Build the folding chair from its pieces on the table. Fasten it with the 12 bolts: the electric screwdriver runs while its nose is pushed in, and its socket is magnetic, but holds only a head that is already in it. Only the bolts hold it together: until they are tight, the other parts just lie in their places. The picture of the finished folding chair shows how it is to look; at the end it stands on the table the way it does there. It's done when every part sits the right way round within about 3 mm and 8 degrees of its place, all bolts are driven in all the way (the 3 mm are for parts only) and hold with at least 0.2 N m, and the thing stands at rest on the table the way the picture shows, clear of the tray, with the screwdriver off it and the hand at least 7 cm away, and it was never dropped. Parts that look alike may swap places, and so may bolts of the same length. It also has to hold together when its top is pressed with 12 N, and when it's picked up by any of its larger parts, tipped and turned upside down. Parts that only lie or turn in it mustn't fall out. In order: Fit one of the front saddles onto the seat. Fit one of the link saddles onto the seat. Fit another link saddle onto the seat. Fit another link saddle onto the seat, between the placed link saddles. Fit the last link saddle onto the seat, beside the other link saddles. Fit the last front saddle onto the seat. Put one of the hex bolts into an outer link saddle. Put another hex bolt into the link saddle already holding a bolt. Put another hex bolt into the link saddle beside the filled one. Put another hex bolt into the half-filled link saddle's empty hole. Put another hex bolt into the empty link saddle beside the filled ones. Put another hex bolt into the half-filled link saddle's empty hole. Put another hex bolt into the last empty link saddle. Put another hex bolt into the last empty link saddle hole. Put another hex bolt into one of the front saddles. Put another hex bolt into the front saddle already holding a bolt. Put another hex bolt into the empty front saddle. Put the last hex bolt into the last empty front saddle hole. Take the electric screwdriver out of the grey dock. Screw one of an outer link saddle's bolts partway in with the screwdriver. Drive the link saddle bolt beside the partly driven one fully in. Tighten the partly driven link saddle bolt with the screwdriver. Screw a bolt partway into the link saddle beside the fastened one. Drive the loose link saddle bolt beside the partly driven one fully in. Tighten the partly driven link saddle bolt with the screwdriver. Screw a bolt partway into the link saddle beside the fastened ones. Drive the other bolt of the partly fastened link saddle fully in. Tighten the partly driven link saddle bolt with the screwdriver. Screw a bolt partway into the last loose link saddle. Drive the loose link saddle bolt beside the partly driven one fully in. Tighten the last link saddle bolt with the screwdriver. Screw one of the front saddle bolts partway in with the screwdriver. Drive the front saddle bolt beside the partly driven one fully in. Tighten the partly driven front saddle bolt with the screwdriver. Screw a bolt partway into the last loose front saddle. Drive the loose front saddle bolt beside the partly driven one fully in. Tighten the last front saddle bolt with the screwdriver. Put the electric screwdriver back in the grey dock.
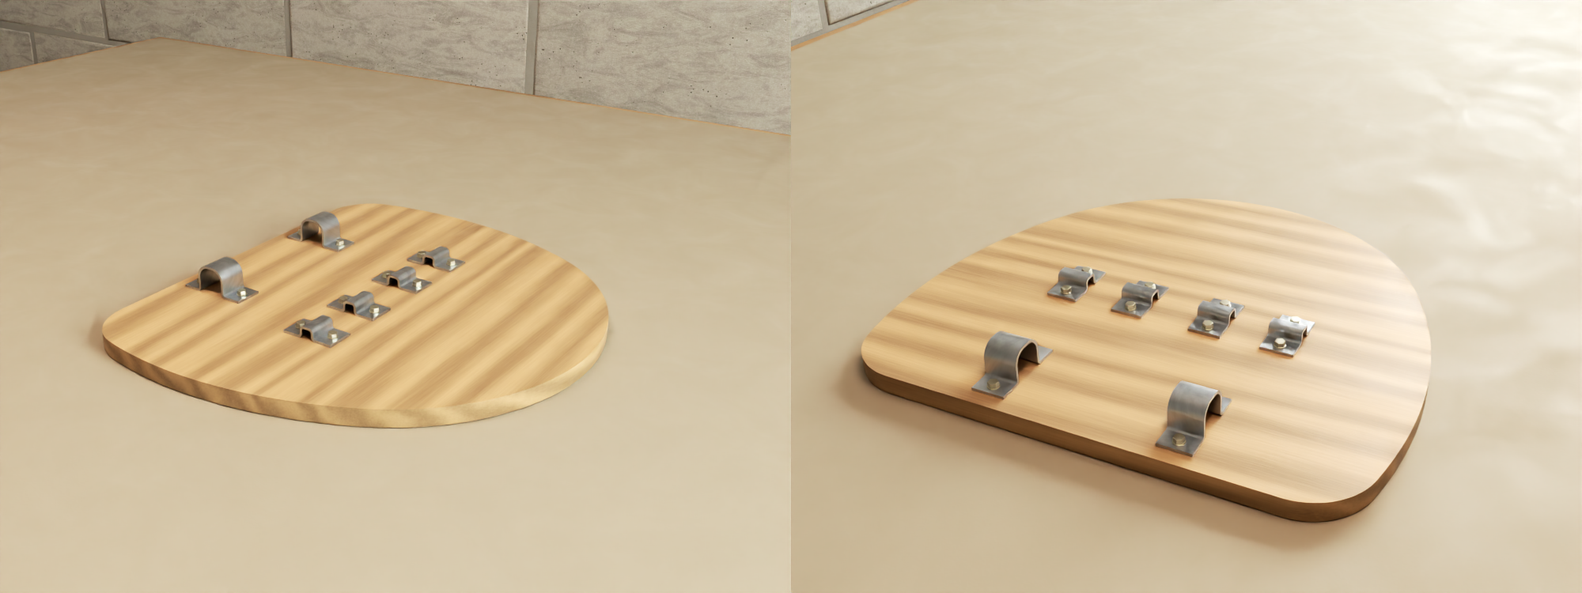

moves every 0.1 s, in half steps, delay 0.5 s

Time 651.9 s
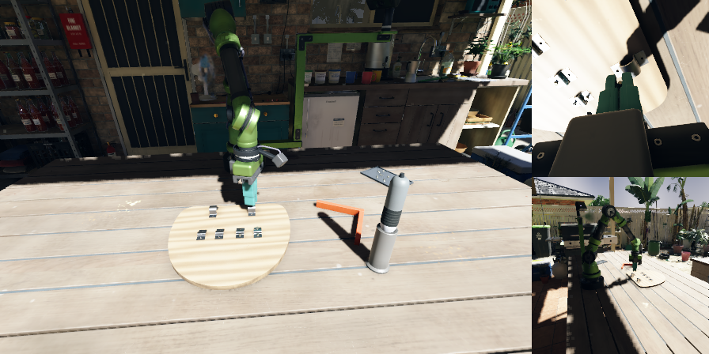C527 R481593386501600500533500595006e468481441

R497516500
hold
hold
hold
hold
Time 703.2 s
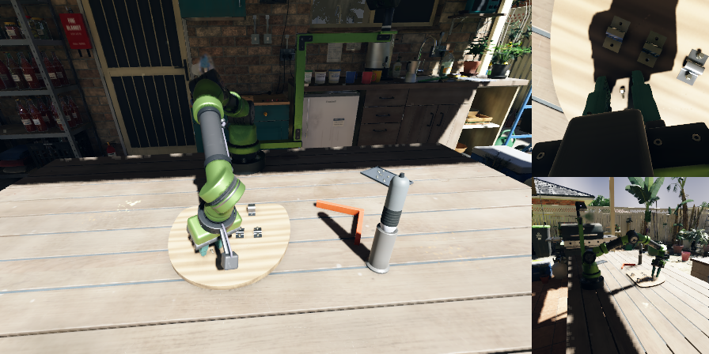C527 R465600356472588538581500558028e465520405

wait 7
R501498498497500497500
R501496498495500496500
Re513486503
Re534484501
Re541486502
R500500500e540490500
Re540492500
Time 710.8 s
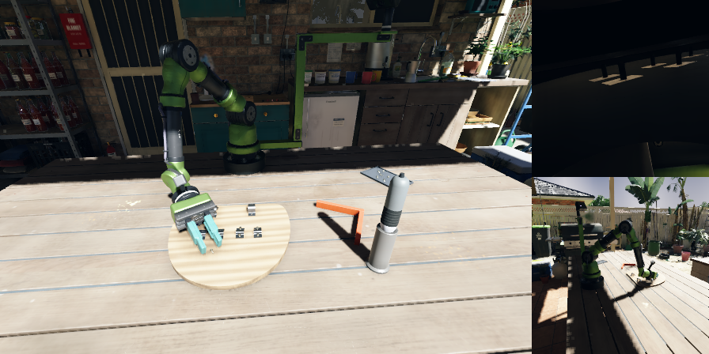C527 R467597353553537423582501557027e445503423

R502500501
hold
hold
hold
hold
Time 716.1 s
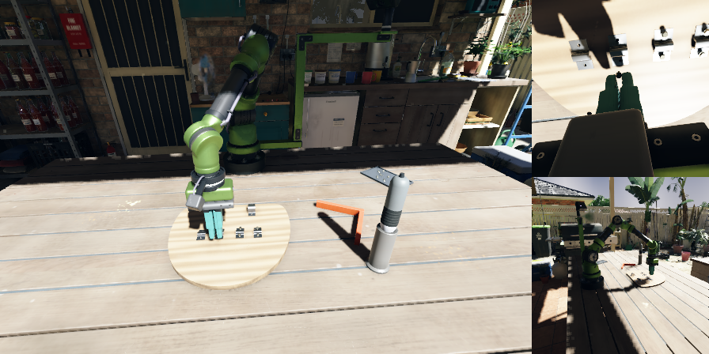C527 R468596362499600503600501506006e497499421

hold
hold
hold
hold
hold
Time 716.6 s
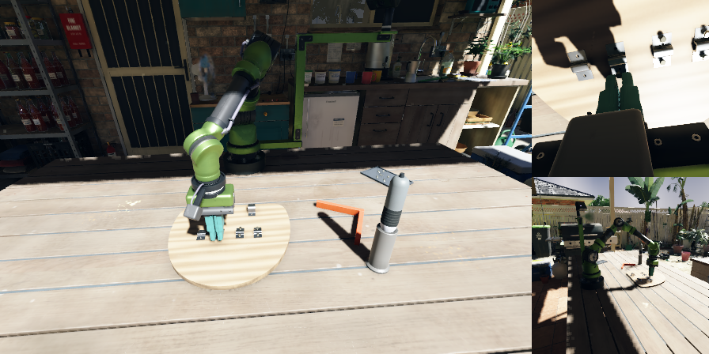C527 R469598363499600505600500503006e497500420

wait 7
R501504498
R500508497
R500508497
R501506498
R500506500
hold
R502504501
R500502503
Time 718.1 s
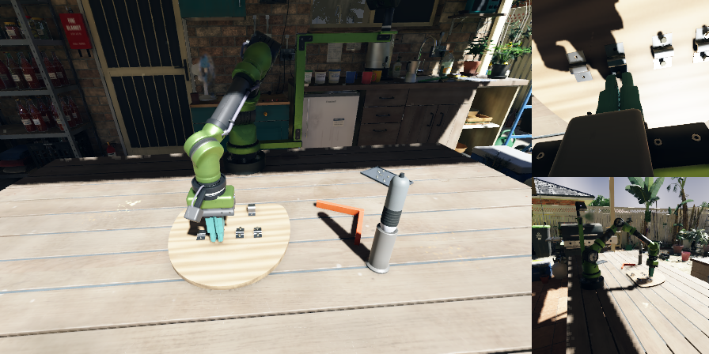C527 R469599362499600505600500503006e498501419

hold
R500502503
hold
hold
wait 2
R502502501
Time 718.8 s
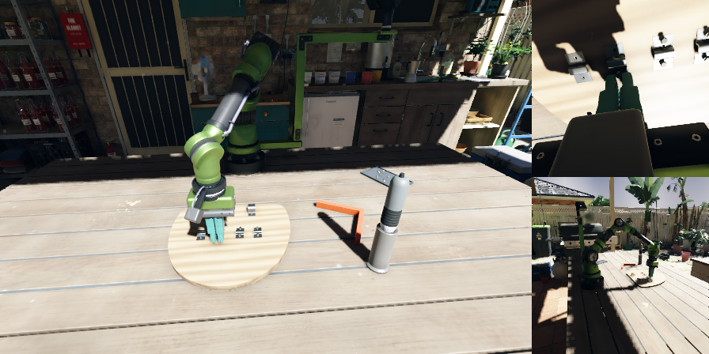C527 R469599363499600505600500503006e498501419

R503502500
hold
R501502498
R500502497
hold
R497502500
hold
R497504503
R500504503
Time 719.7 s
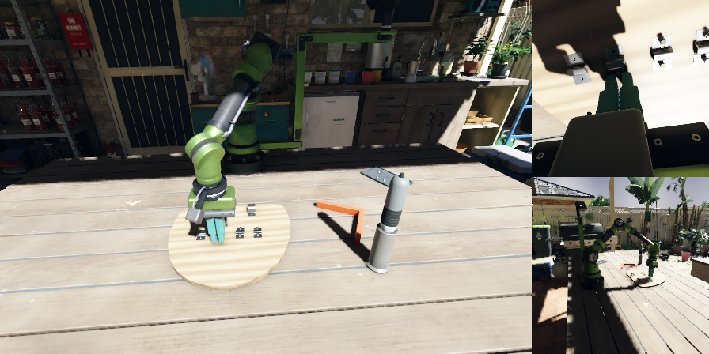C527 R469600362499600505600500503006e498501419

hold
R503502503
R503502500
hold
hold
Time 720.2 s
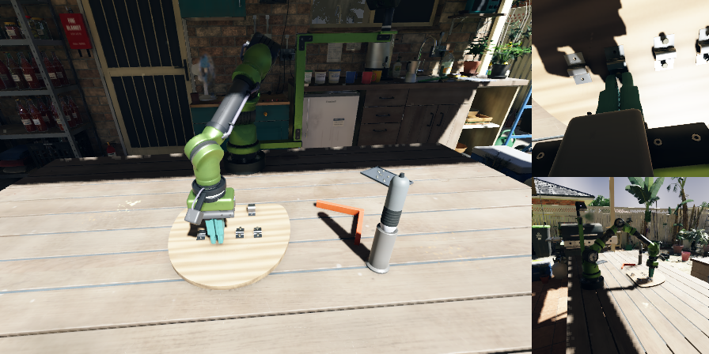C527 R468600363500600505600500503006e498501419

R500502500
hold
hold
hold
hold
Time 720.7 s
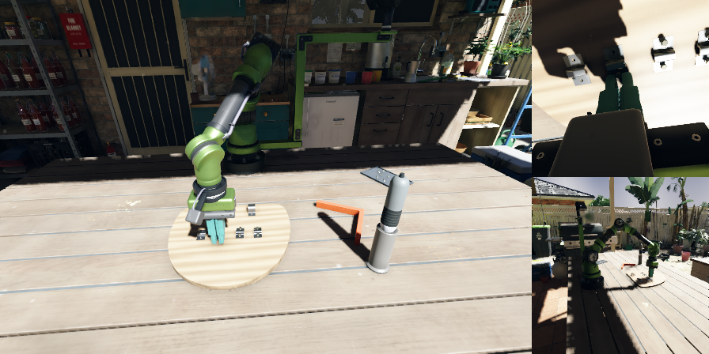C527 R469600363500600505600500503006e498502419

hold
hold
Re520514496
R500502500500500500520
hold
R497500500
hold
R500500500
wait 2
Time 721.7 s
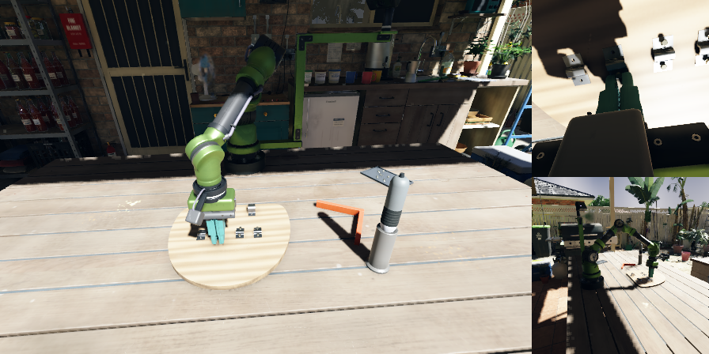C527 R469600362500600505600500503006e500503419

hold
hold
hold
hold
hold
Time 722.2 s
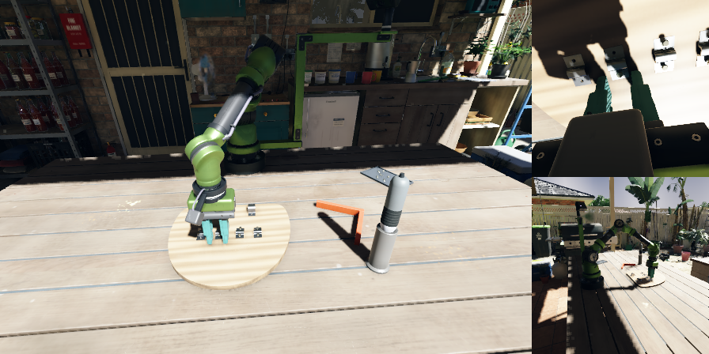C527 R469601363500600505600500503026e500503419

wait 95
R500498500
R500494500
R500486500
R501476498
R510466504504496498500
R521462513511490496500
R540464524520482496504
R563466540529474494500
R581470550535468494500
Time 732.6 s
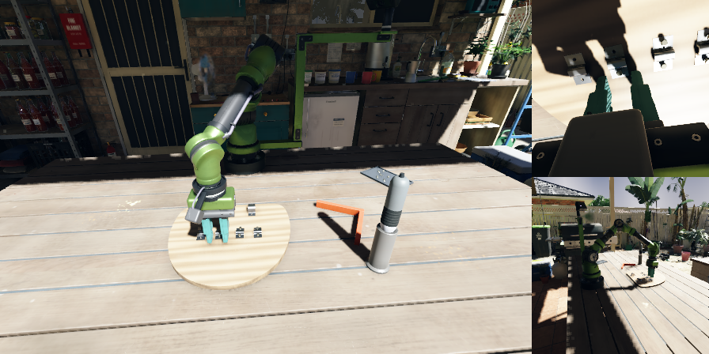C527 R469598363500600505600500503026e500502420

R588474554537464495500
R594482554530462497500
R595490552518460497500
R594498548508460497500
R595506544500460494500
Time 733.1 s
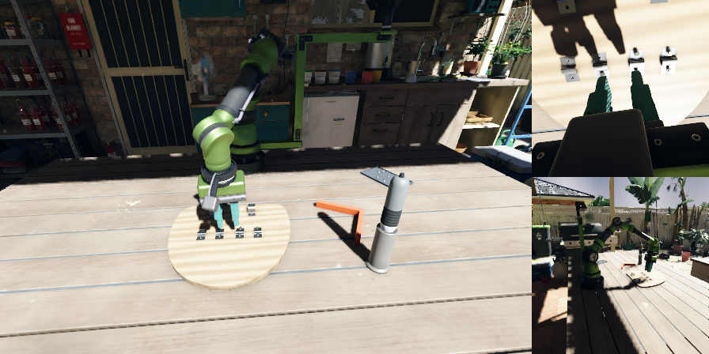C527 R480589369501598522598495518030e502499423

R595512538489460491500
R594518535478460486500
R596520534470462479500
R600520532464466474500
R601518533463470470500e482462556
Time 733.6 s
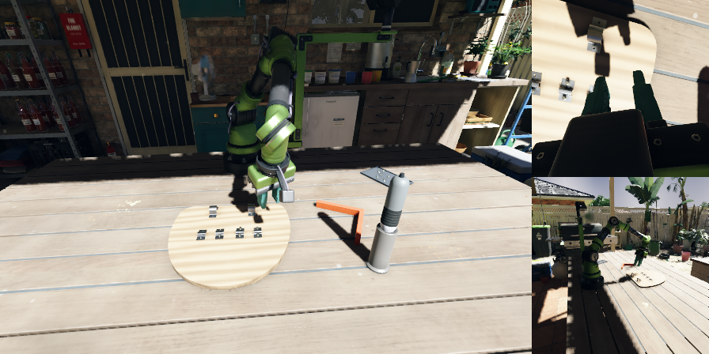C527 R504586382492592538585487551030e511497431

R603514535464474468500e470464543
R603508537465480467500e464468532
R603502540465484464500
R602498545466488462500
R602496547469492465500
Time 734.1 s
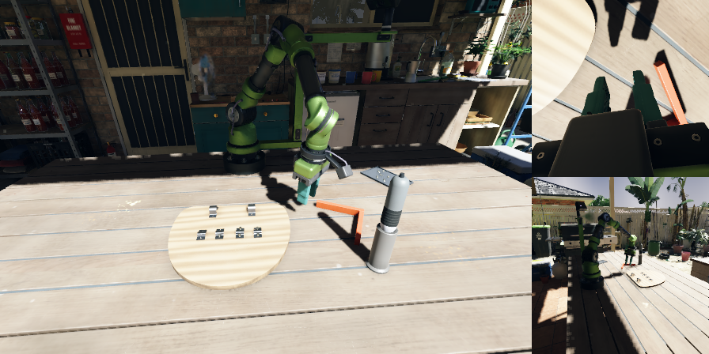C527 R531591392499599512560491579030e513488447

R598496552475496470500
R596494555481500476500
R575494548487504481500
R547496531494504489500
R527498518497502495500
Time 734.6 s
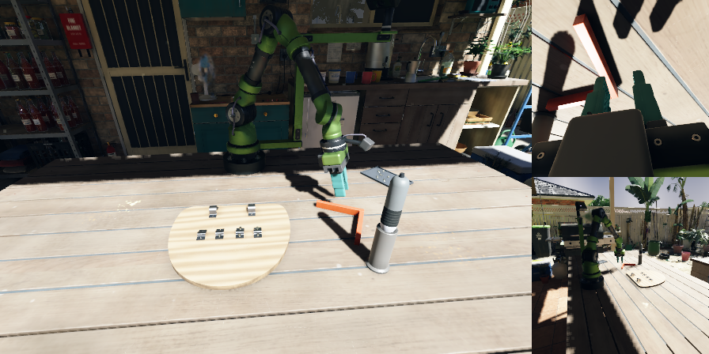C527 R558592403531594483545501589030e507482455

R521500516498502496500
R519500514498502496500
R519500514497502497500
R518500513497502497500
R518500516498502499500
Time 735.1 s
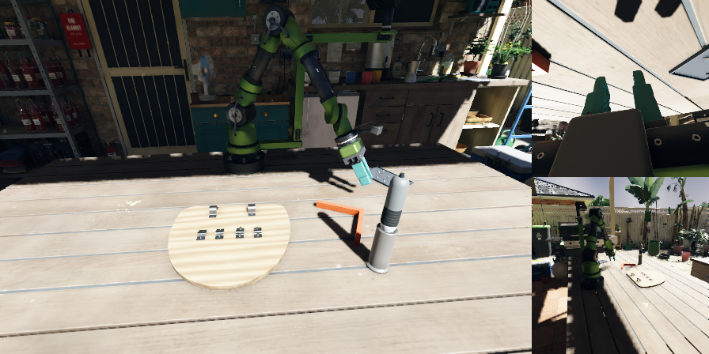C527 R577591415545584471547505588030e511482459

R520498517498504499500e501502490
R530498526499506502500
R545500545502510501500
R558504559503512503500e522516490
R558504567507516504500e524522476
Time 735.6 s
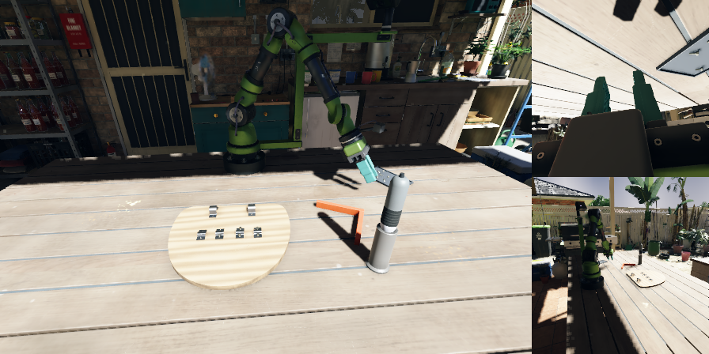C527 R583591419548582468549505587030e513483461

R556502576512520508500e528528468
R552506575513520509500e535534469
R542514564512518508500e538538472
R528524541509512505500e531534477
R516528522506506502500e524530479
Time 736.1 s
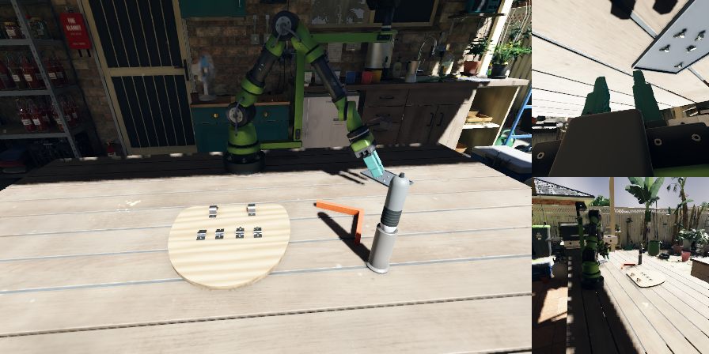C527 R593591429545582465555505583030e517486458

R506524508
R503516503e508514488
R502510501
hold
R500500500
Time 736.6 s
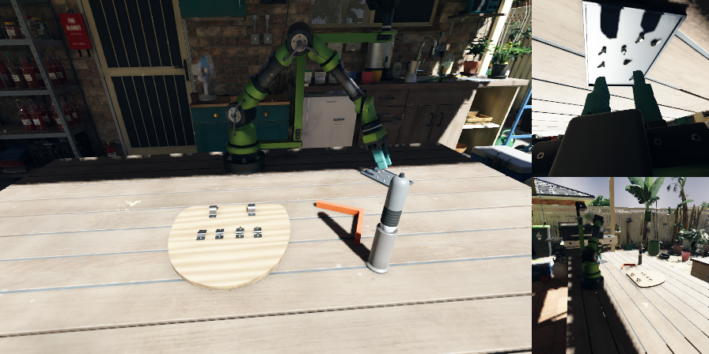C527 R604595445534588468567501575030e526496451

hold
hold
hold
hold
hold
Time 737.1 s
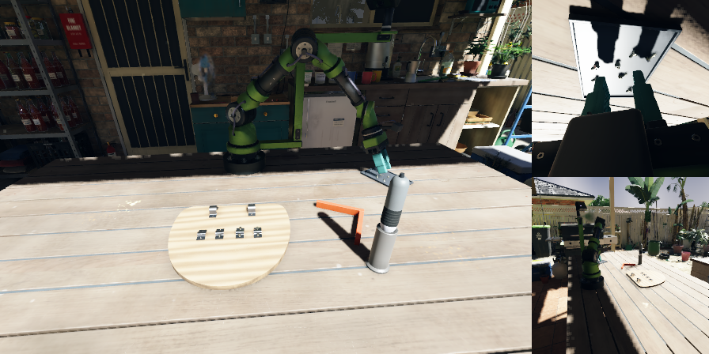C527 R605598445534588468567501574030e527497449

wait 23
R500500500500500500493
hold
R500502500e499504489
R500504500500498497504
R500506500500496497493e498506485
R502506501
R501506498500498500500
R502508501
R500510500500500500496
R500510500
R500510500
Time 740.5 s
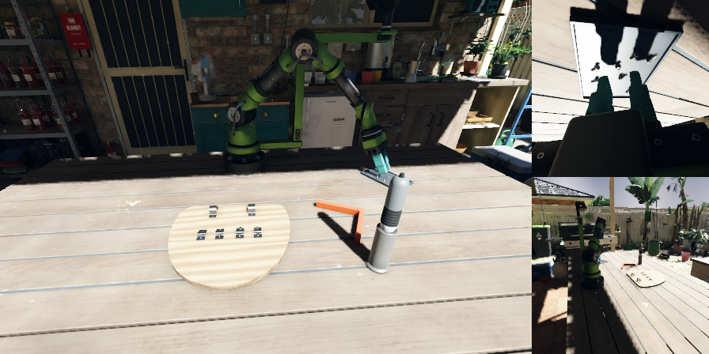C527 R605599446536588469565500576024e527499447

R500508500
R500506500
hold
R500500500
hold
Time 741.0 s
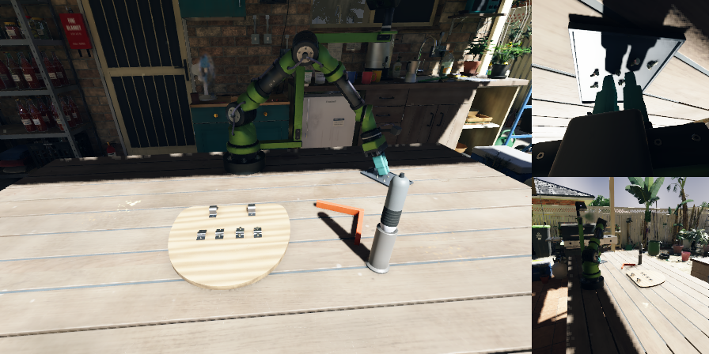C527 R605601446536588469565500576012e528500447

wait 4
R500500500500500500497
hold
hold
hold
R500500500500500500497
hold
hold
hold
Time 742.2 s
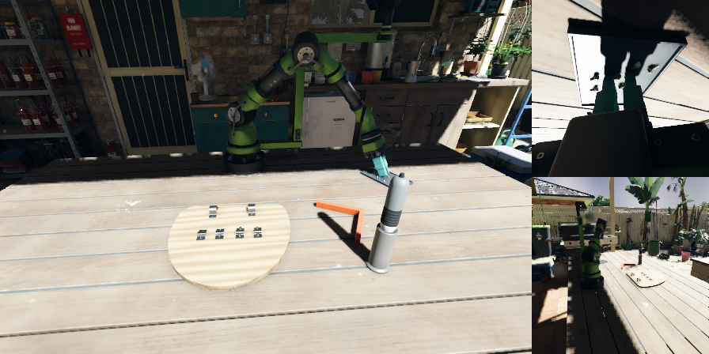C527 R605602446536588469565500576008e528500447

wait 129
R500496500
R500490500
R498478499
R495464496
R485458492500498500500
R468460488500496500500
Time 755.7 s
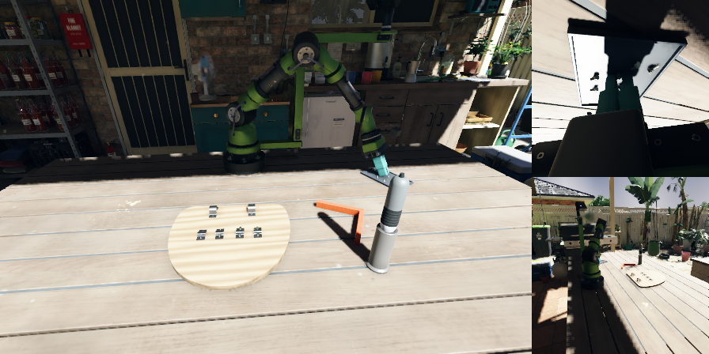C527 R605602446536588469565500576006e528500447

R445470478500496500500
R423484469500494500500
R407494463502492501500
R401498464502492501500
R400498462500492500500
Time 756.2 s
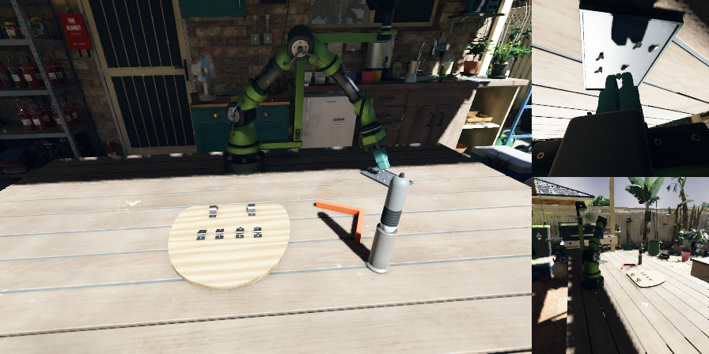C527 R600592443537588470564500577006e521494447

R400500462500492500500
R400502460499492502500
R401502458500492503500
R407502458502490501500
R418502460500492500500
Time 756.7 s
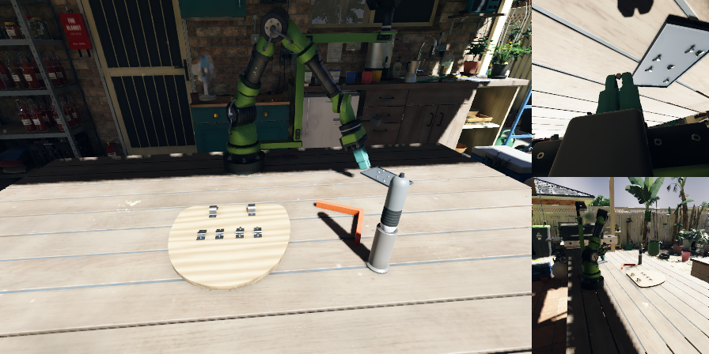C527 R578590435539588472559500581006e503482449

R430500462500492500500e453494502
R441500467499492502500e446500482
R450500472500494503500
R455500476502496501500e445506475
R455498476502496501500
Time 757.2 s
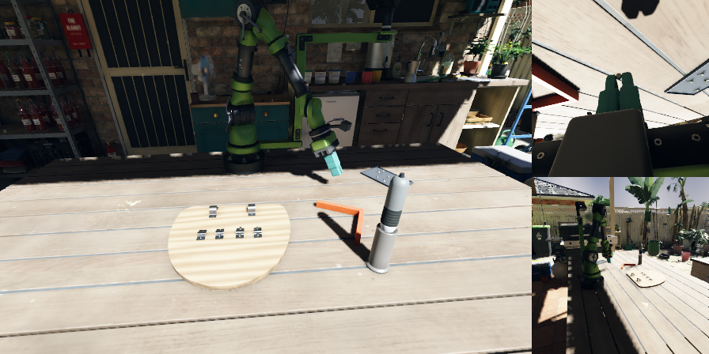C527 R552591424541588476552500586006e488476456

R447498469502494501500e424516471
R436500457500492500500
R427500447500490500500
R422500437499490502500
R423500430499490502500
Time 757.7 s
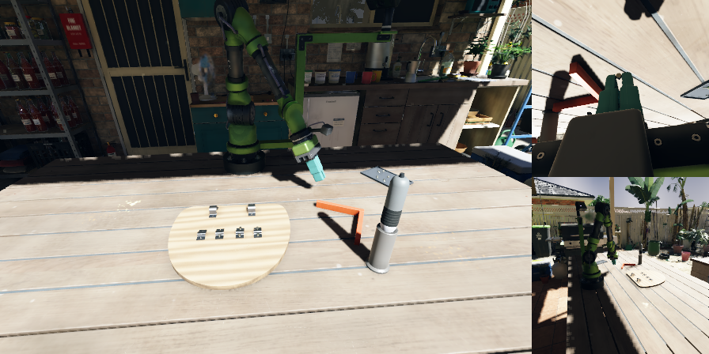C527 R537590416542588478546500589006e473477450

R423502427500490500500
R423502424500490500500e410570496
R423502424500490500500e462528507
R426502424499490502500e493504505
R426500421499490502500e491512495
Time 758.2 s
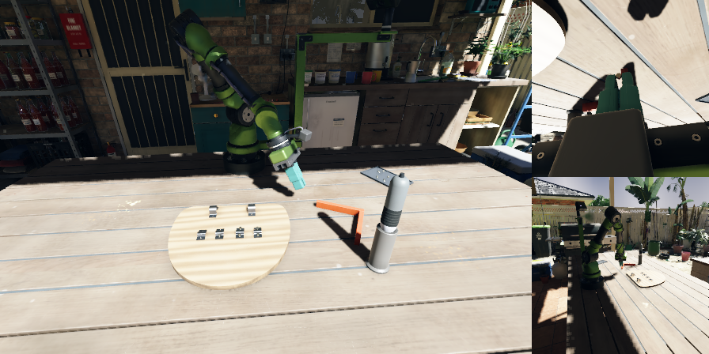C527 R520590402543588482539500592006e440491440

R427500420499490502500
R425502418500492500500
R428504418500492500500
R432504416499492502500
R438506422499492502500
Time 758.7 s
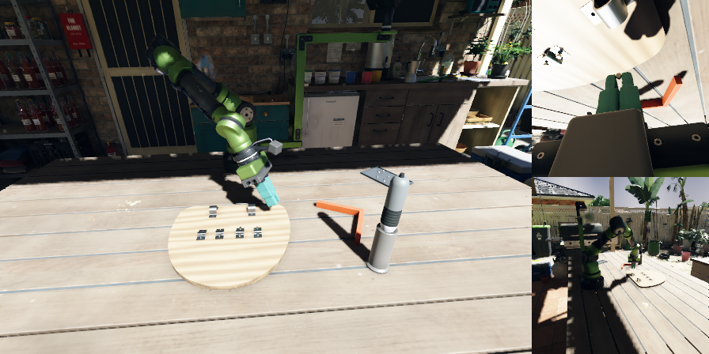C527 R497590380545588486530500596006e428502440

R449512437499494502500
R462518453500496500500
R476526473
R488530487
R497524495499500502500
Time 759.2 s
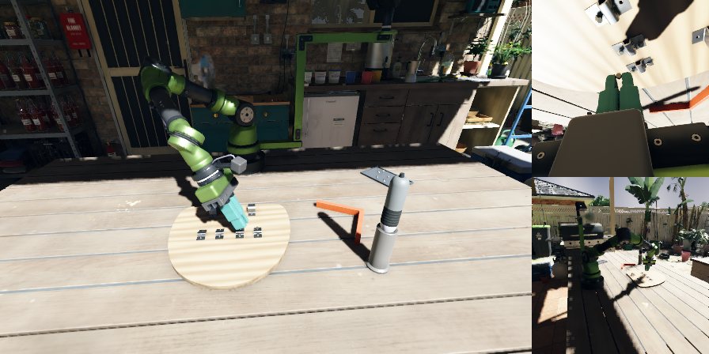C527 R480591360546588490523500597006e422517432

R500514497
R500506500
hold
hold
hold
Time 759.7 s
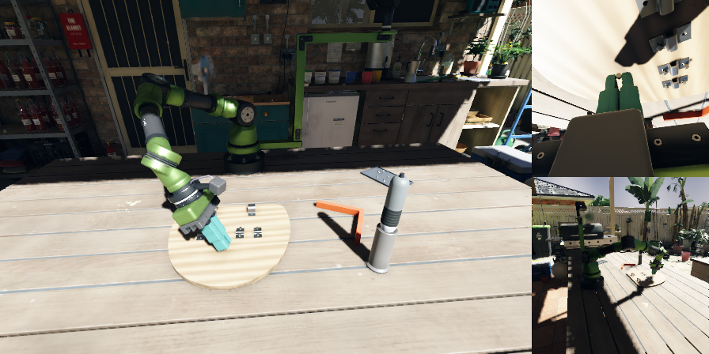C527 R475598353546589491521500598006e421524428

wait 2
R500502500
R500506500
R500510500
R501512498
R500510500
R500500500
hold
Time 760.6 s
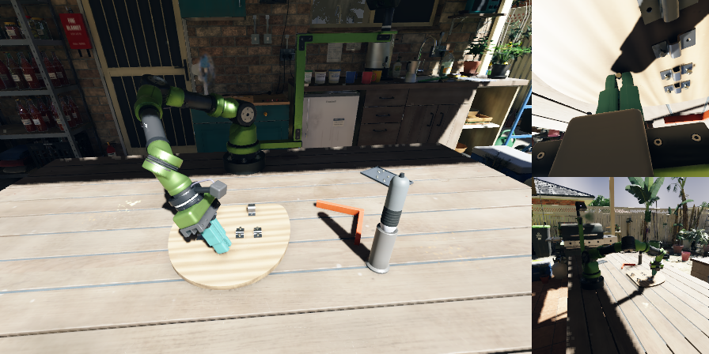C527 R474599353545589491521500598006e421525427

hold
hold
hold
hold
hold
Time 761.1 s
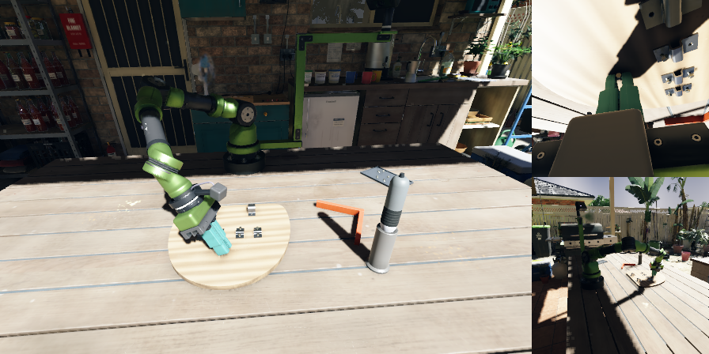C527 R475600353545589491521500598006e421525427

R500500500500500500522
hold
hold
hold
hold
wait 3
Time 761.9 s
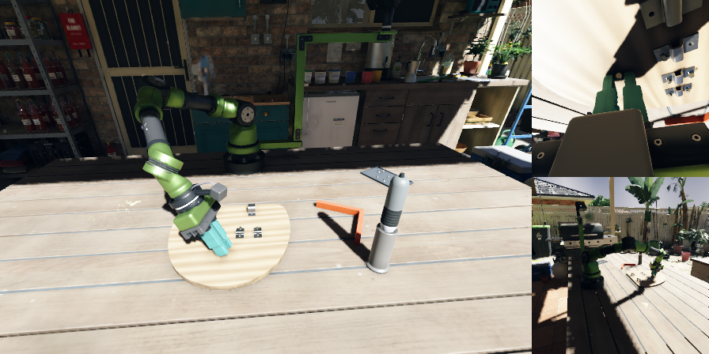C527 R475600353545589491521500598028e421525427

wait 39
R500498500
R500490500
R502476501
R499456502
R497436500
R498426499
R500428500e502476513
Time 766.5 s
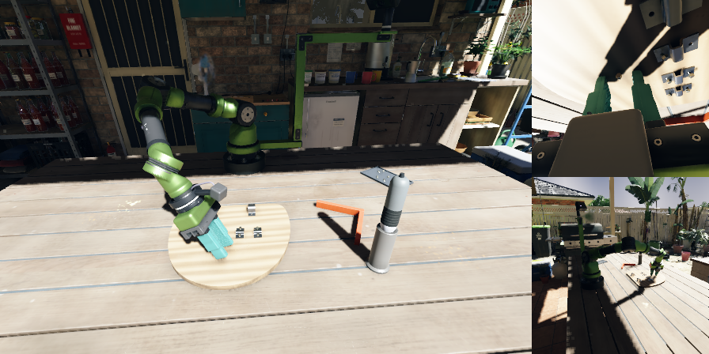C527 R475599353545589491521500598028e421525427

R502446501
R502468501e496498505
R500484500
hold
hold
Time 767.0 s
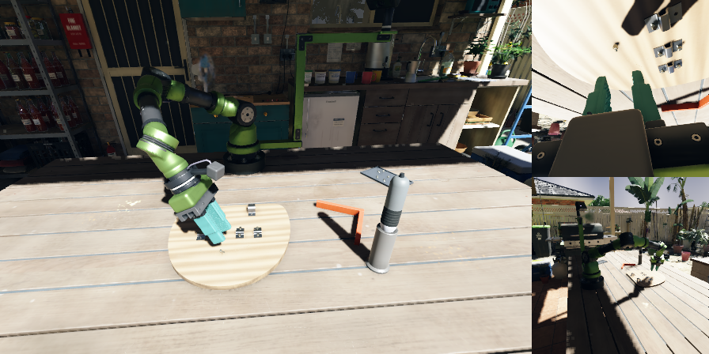C527 R474583353545589490521500598028e422517430

hold
hold
hold
hold
R501502498499500502500
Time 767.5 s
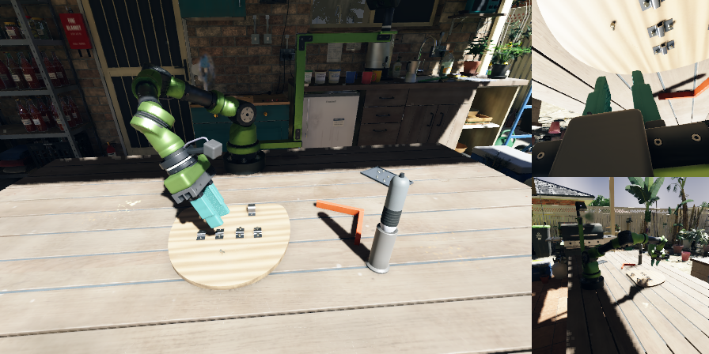C527 R474578353545589491521500598028e422517431

R500504497496498505500
R500506494493498508500
R499506492494498510500
R498508490491498513500e505494497
R498508487488498516500
R498506485484496518500
R499506480483494520500e508490499
R500504479479492521500
R504500477477490523500
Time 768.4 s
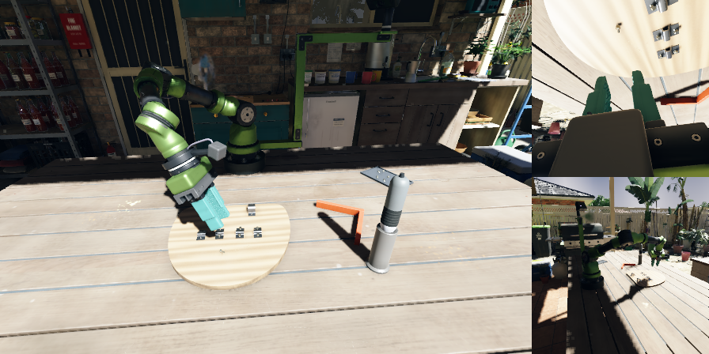C527 R474580351539591486519507598028e423516431

R507496474475488523500e513484498
R509492471472486523500
R518488471469482523500
R526482470466478523500e517482499
R535478472465474522500
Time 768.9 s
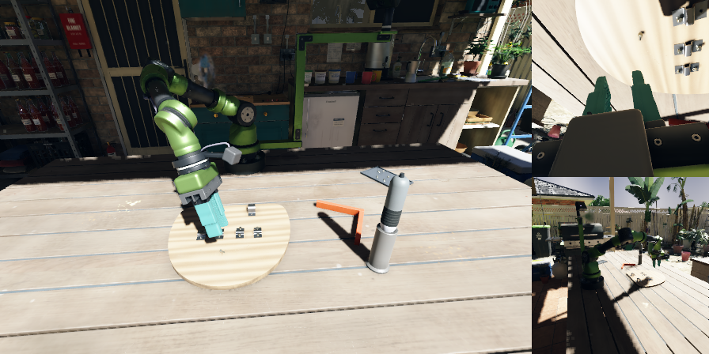C527 R474581347524593474511524596028e426512430

R545474476463472521500
R557470481463466521500
R567464487462460519500
R572454494460454521500
R577446504459448522500e508482509
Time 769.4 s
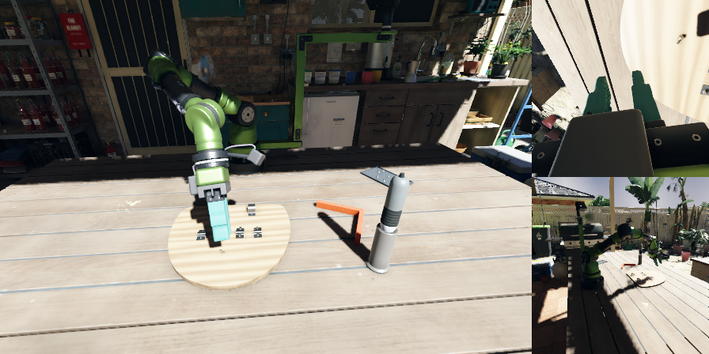C527 R479578339511586451488550586028e431508429

R580450509460444521500e502488510
R577478512466442518500e497504497
R572520512474444514500e496522480
R568554517481444513500e497536468
R566572528487442512500e498542466
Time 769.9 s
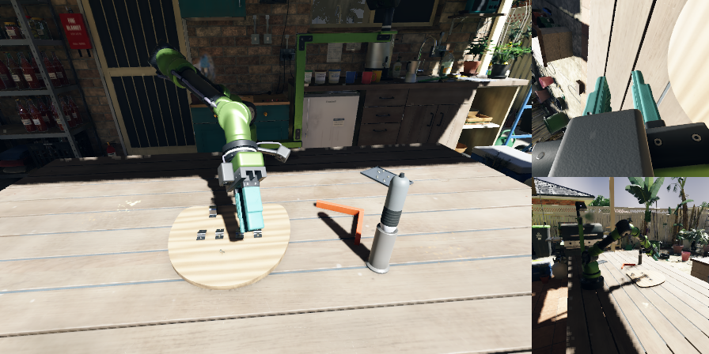C527 R498566336521565427446570547028e435503430

R549578535500450500500e500536470
R515570529524476479500
R478552513546502463500
R458534503557516457500e502496501
R451522502560520457500
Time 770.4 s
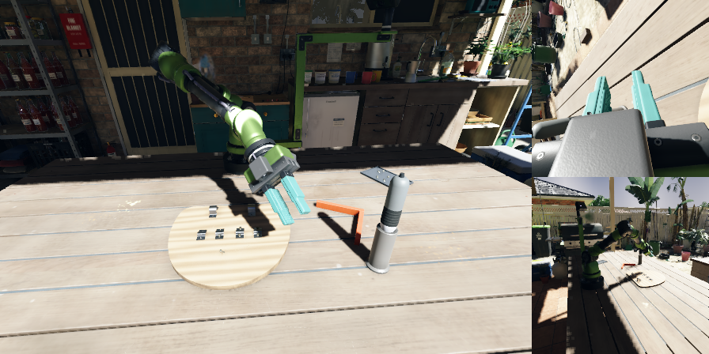C527 R517573341552553433425566495028e435509425

R445518505560522459500e499496504
R445510505557522462500
R445504508557520465500e499498504
R445498511556520467500
R443496511553520470500
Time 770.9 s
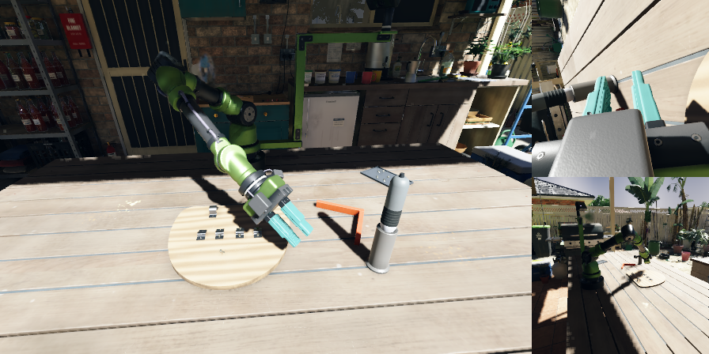C527 R514585345569555453446583517028e435511423

R445490511551518470500
R450486512548516473500
R451484513545516476500
R453484512544516477500
R454482510540514479500
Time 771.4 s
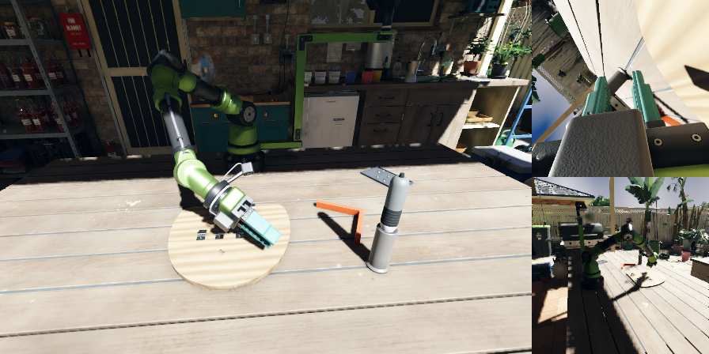C527 R499587347579552466482572567028e434510424

R458480511536512481500e504496501
R464480511533510484500
R468482509529508485500
R472486507523508489500
R476486506521508492500
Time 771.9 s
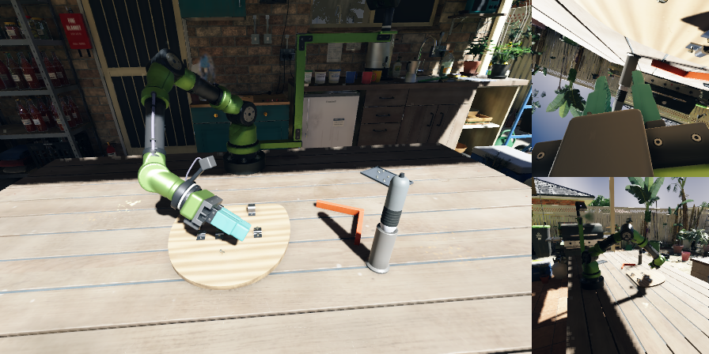C527 R485583350586545475508537592028e433509426

R482488505517506493500
R488492505514504493500
R492494503
R494498500503500497500
R498498499501500498500
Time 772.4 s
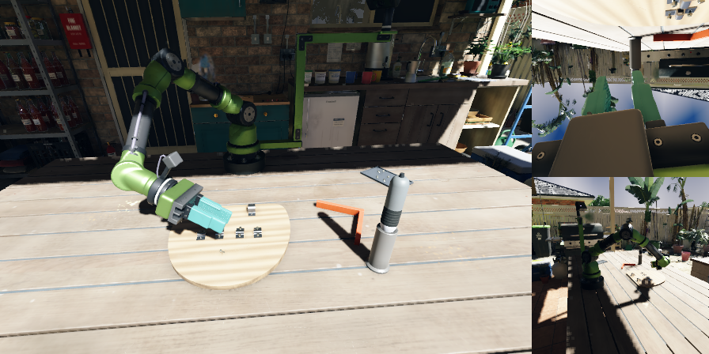C527 R476578352589539478520510598028e433508426

R500500500
hold
hold
hold
hold
